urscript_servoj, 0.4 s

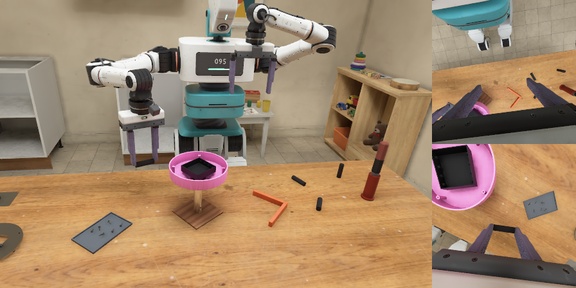R joints 87 48 -79 83 -93 98 14, 526 -306 173, -1 -1 -100, 36 -93 0, 60. L joints 116 26 -81 102 118 -104 82, 365 76 353, 0 0 -100, 0 100 0, 128. Torso joints 334. Base. Camera 1407 -237 655, -88 17 -44, 16 99 4
servoj([1.5170, 0.8357, -1.3848, 1.4532, -1.6278, 1.7178, 0.2412]) # right
rq_move(135) # right
servoj([2.0327, 0.4541, -1.4105, 1.7832, 2.0680, -1.8165, 1.4254]) # left
rq_move(0) # left
set_torso([0.334])
set_base([0.000, 0.000, 0.0000])

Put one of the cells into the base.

servoj([1.6189, 0.5974, -1.3607, 1.2866, -1.5991, 1.8074, 0.1744]) # right
rq_move(155) # right
